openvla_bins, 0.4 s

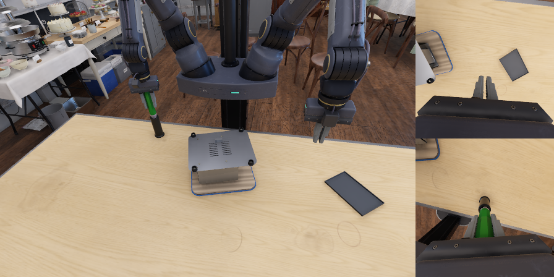R -248 -146 930, 8 75 66, -99 13 -2, 27. L 327 -1 632, 8 74 66, 96 11 -24, 5. Camera 657, -8 -75 -66

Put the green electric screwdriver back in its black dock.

128 131 131 128 128 128 0 128 128 128 128 128 128 18
